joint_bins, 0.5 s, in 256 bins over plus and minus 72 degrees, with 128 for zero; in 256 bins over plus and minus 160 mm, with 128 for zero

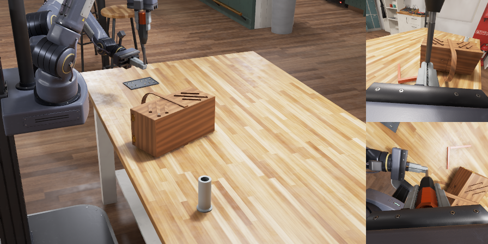R joints -42 43 0 75 -15 77 -2, 440 82 1121, 0 0 -100, 76 -66 0, 32. L joints 60 63 40 124 81 28 -5, 434 90 954, 49 -85 -18, -87 -50 0, 1. Torso joints 580. Base. Camera -83 -1859 1673, 30 85 -44, 94 -34 -1

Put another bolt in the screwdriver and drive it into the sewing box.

128 128 128 128 128 128 128 2 128 128 128 128 128 128 128 38 128 128 128 128
